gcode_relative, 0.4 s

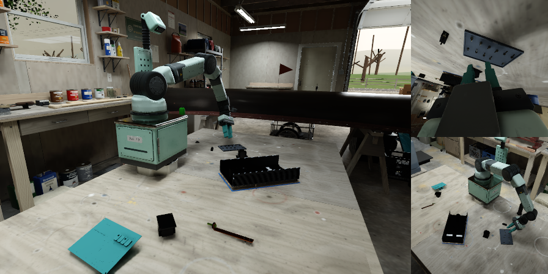R 195 450 74, 33 -44 -84, 40 87 -30, 27. Camera 613 -800 418, -40 88 -26, 91 42 1

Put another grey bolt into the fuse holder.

G91 G1 X-12.9 Y-2.2 Z-6.6 A1.7 B-16.0 C-15.7 S16.8
